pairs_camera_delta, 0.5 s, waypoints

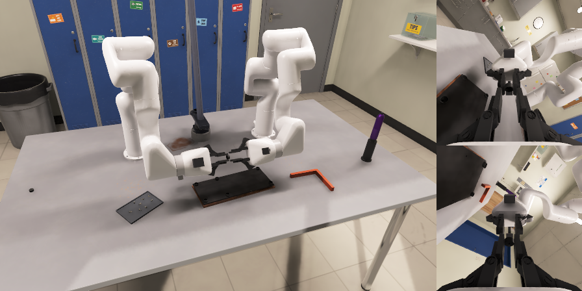R 12 48 1149, 95 -15 28, -16 -99 2, 16. L 70 39 1167, -95 15 -28, -17 -99 2, 24. Camera 816, 2 -84 -54

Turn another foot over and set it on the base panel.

R: position x=+0 y=+0 z=+0 grip=-7 | L: position x=-12 y=+2 z=-5
